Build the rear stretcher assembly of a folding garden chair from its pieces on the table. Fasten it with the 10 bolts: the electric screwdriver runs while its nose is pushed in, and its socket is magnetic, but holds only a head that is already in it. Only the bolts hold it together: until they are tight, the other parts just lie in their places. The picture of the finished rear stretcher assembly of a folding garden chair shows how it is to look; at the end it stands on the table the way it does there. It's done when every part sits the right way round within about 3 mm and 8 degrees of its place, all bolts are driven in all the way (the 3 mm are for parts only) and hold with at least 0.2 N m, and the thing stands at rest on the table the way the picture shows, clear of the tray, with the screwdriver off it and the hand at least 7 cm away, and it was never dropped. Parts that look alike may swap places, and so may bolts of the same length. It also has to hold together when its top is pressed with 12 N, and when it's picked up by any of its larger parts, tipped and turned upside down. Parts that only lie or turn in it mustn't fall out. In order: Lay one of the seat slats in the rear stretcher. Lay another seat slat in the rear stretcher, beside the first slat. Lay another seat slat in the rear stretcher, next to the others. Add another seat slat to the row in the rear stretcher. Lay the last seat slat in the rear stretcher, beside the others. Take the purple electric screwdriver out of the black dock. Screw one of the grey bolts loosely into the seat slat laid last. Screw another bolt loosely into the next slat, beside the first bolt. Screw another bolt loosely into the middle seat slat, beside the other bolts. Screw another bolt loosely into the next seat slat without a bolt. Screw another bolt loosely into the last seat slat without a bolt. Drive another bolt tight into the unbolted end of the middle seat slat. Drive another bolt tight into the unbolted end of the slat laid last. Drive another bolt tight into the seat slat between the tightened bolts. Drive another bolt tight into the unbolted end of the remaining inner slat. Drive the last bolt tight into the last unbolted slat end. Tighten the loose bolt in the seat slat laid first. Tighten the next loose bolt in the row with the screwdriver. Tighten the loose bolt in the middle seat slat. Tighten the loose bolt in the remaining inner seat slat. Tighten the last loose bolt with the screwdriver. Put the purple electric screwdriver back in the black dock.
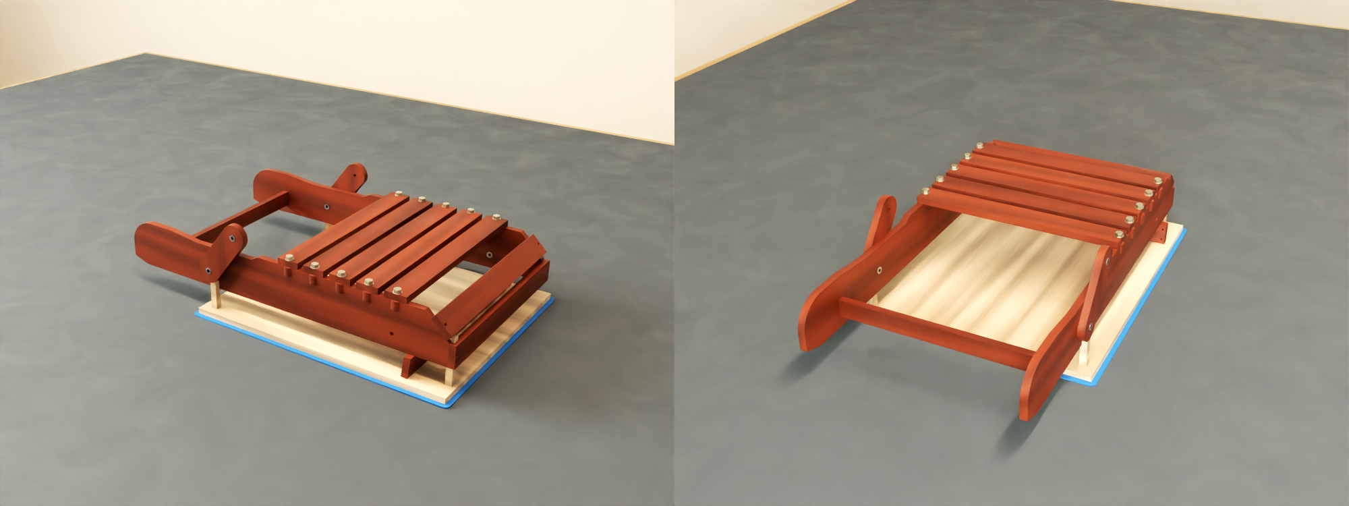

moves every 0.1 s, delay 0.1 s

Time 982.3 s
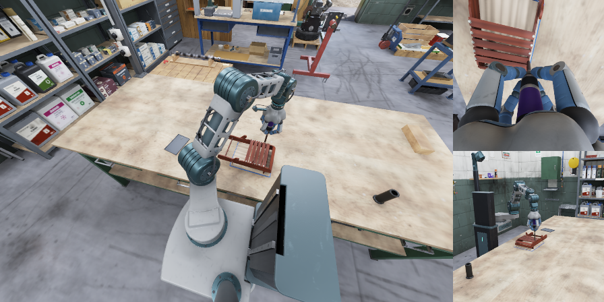C553 R556649391499600502580499560021t500480656i519500656m500520655r481500654e505561345 E425554

Rt501524486i462496472m504464474r534495476
Rt501524486i462496472m504464474r534495476
R500500500t501524486i462496472m504464474r534495476
Rt501524486i462496472m504464474r534495476
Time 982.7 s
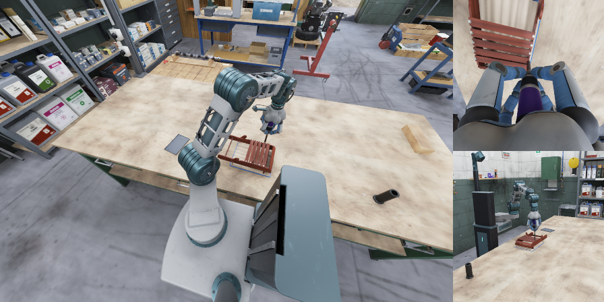C553 R556649391499600502580499560021t500480656i519500656m500520655r481500654e505561345 E425554

Rt501524486i462496471m504464474r534495476
Rt501524486i462496471m504464474r534495476
Rt501524486i462496472m504464474r534495476
Rt501524486i462496472m504464474r534495476
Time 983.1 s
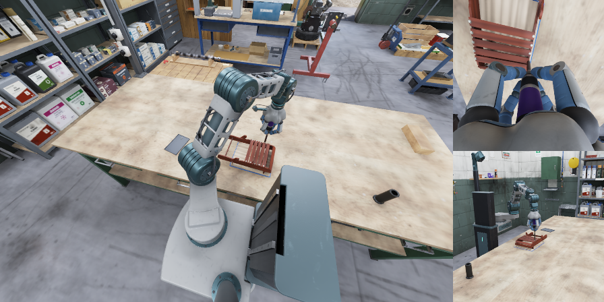C553 R556649391499600502580499560021t500480656i519500656m500520655r481500654e505561345 E425554

Rt501524486i462496471m504464474r534495476
Rt501524486i462496471m504464474r534495476
Rt501524486i462496472m504464474r534495476
Rt501524486i462496472m504464474r534495476
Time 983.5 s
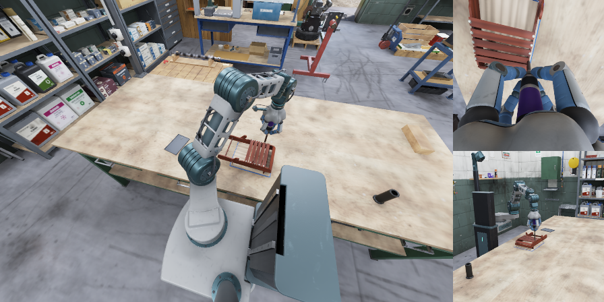C553 R556649391499600502580500560021t500480656i519500656m500520655r481500654e505561345 E425554

R499502500t501524486i462496472m504464474r534495476
R499503500t501524486i462496471m504464474r534495476
Rt501524486i462496471m504464474r534495476
R499503500t501524486i462496471m504464474r534495476
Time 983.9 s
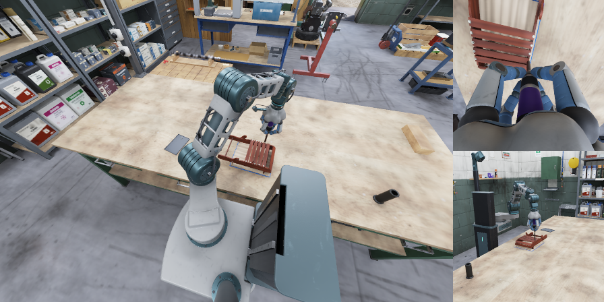C553 R556649391499600502580499560021t500480656i519500656m500520655r481500654e505561345 E425554

Rt501524486i462496472m504464474r534495476
R499503499t501524486i462496471m504464474r534495476
Rt501524486i462496471m504464474r534495476
R501503499t501524486i462496472m504464474r534495476
